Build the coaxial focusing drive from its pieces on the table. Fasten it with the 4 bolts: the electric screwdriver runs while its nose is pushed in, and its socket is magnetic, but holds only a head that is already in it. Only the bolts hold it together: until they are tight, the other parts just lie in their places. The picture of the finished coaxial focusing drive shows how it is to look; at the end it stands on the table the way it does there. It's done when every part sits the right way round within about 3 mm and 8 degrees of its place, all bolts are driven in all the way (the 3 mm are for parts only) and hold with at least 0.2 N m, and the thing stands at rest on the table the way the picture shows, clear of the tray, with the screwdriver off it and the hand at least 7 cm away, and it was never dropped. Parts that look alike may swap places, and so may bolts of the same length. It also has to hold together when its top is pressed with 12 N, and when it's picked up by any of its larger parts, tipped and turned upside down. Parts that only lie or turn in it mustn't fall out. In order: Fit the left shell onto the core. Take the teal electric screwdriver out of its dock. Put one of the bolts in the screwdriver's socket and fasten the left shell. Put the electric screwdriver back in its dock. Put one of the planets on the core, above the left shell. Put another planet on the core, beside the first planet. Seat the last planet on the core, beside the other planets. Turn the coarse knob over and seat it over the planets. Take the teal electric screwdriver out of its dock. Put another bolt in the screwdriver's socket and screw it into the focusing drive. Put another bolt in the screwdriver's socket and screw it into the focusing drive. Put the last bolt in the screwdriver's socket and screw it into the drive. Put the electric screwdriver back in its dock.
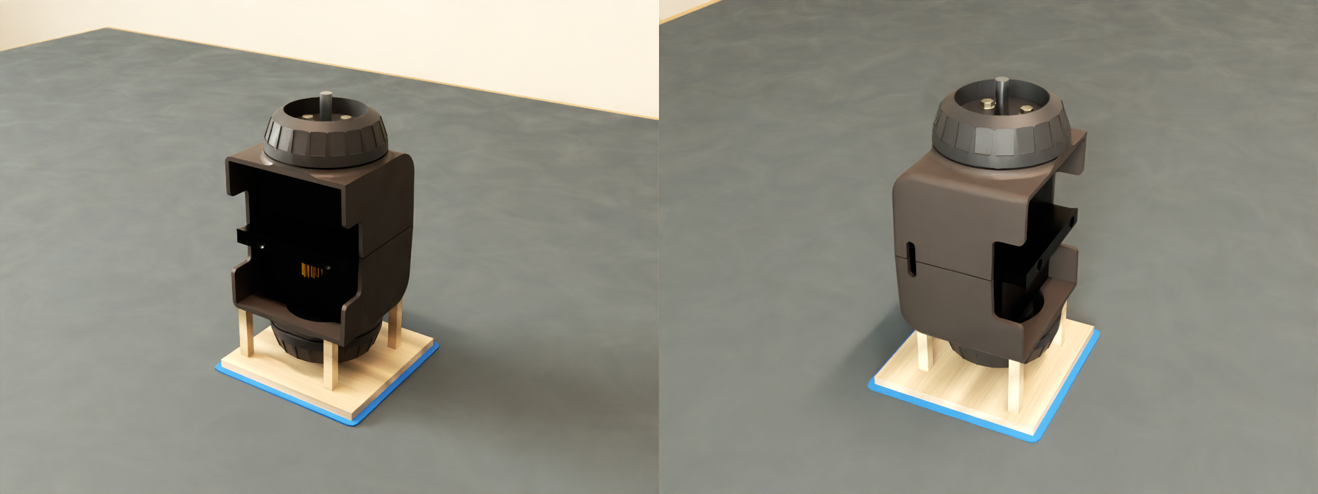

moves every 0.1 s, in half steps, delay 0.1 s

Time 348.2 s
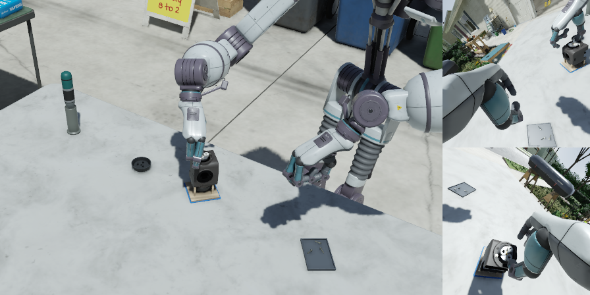C536 R494740563500600500500500400040t522516645i522599646m508554592e522712694 L565715508500600500594500534008t524462633i526422635m509445593e701631507

hold
hold
R500502500
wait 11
Rt500501499
hold
hold
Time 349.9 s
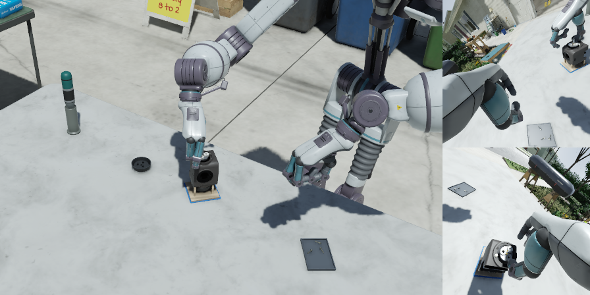C536 R494740563500600501500501400039t522517645i522599646m508554592e522712694 L565715508500600500594500534008t524462633i526422635m509445593e701631507

hold
Rt501500500
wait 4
Rt502500501
hold
hold
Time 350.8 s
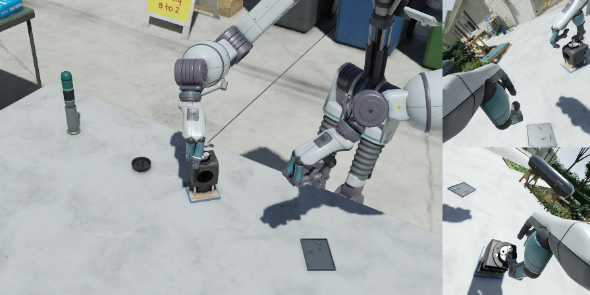C536 R494740563500600500500500400039t522517645i522599646m508554592e522712694 L565715508500600500594500534008t524462633i526422635m509445593e701631507

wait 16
Rt501501499
hold
hold
hold
Rt501500500
R498498501
R497496504
R496490506
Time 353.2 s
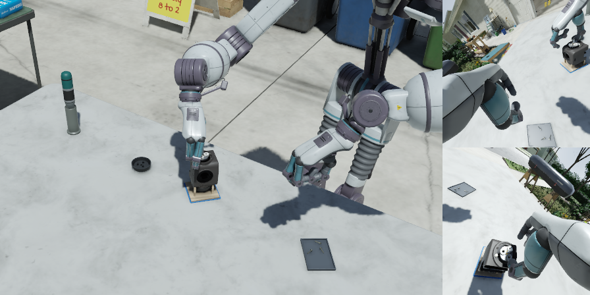C536 R494740563500600500500500400039t522517644i522599646m508554592e522712694 L565715508500600500594500534008t524462633i526422635m509445593e701631507

R496484506
R496474506t499500500
R495464504t499498503i499502503
R495454503t499497507i500502508
R489454505500502500500t498494508i500503507
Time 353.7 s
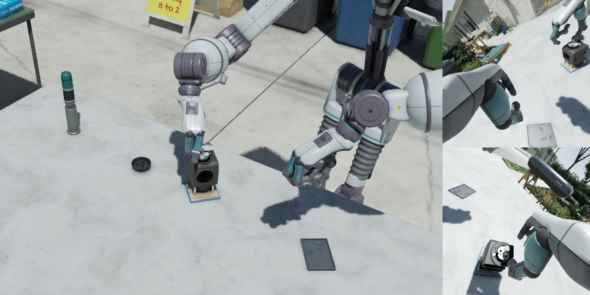C536 R493735565500600500500500400040t522516645i522600647m508554592e521711694 L565715508500600500594500534008t524462633i526422635m509445593e701631507

R466480522500508500500t499495505i500505504
R440514541500514500500t498497502
R427538552502518499500t501499501
R424542551500518500500t502499500
R424542549500518500500t501500500
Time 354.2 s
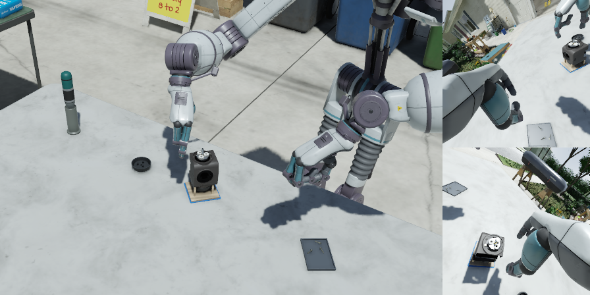C536 R483733571500600501492501400049t520510653i521606654m508554592e518709699 L566715508500600500594500534008t524462633i526422635m509445593e701631507

R424546549500518500500
R422546550501518502500
R422546550501518502500
R423548552501518502500
R426548550498516501500
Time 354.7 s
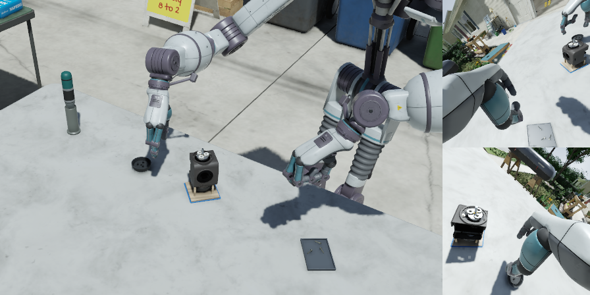C536 R463744584500600501476501403050t521510653i521606654m508554592e518709708 L566715508500600500594500534008t524462633i526422635m509445593e701631507

R439554544498514501500
R453556535501512502500
R474550521501508502500
R492538506
R502520499
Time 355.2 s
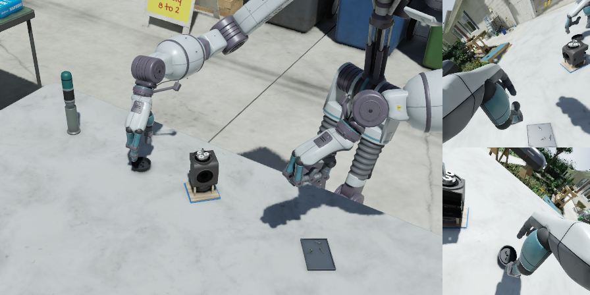C536 R449757594501600500465501406050t521510653i521606654m508554592e520710711 L565715508500600500594500534008t524462633i526422635m509445593e701631507

R502508499
hold
hold
hold
hold
hold
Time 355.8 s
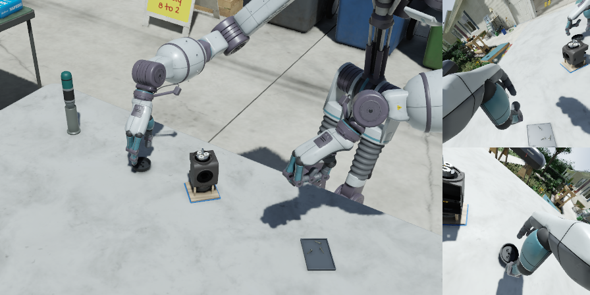C536 R449760594500600500465500406050t521510653i521606654m508554592e520710711 L565715508500600500594500534008t524462633i526422635m509445593e701631507

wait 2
Rt500498500i501502500m500500502
Rt500493501i503508502m499502519
Rt500484500i506515501m498524547
Rt501483499i509519499m500553555
Rt500484498i507511499m501563538
Ri506507498m502546513
